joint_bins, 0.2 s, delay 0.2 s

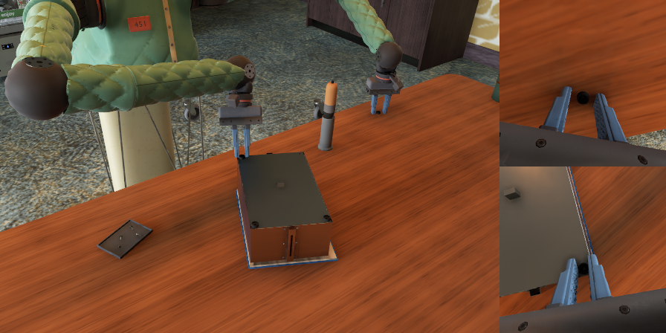R joints 90 23 -103 124 -121 99 132, 623 17 135, 43 -24 -87, -50 -87 0, 15. L joints 91 97 -114 111 81 -69 -14, 505 694 13, 0 0 -100, -50 -86 0, 32. Torso joints 637. Camera 1476 -539 791, -68 46 -57, 56 83 0

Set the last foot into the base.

128 128 128 128 128 128 128 30 128 128 128 128 128 128 128 60 128
